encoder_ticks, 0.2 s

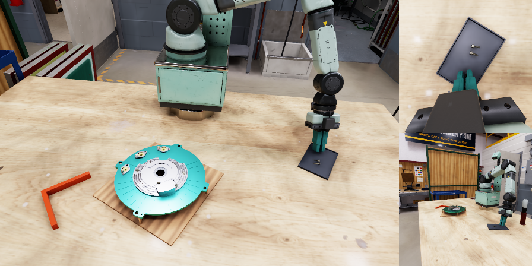R joints -89 65 -20 95 -10 14 80, 212 469 19, 36 7 -93, 21 -98 1, 8. Camera 916 107 600, -78 -6 -62, -11 99 3
1030,2792,1820,3124,1935,2205,2953,8

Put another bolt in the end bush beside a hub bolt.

1030,2789,1820,3126,1935,2206,2952,0
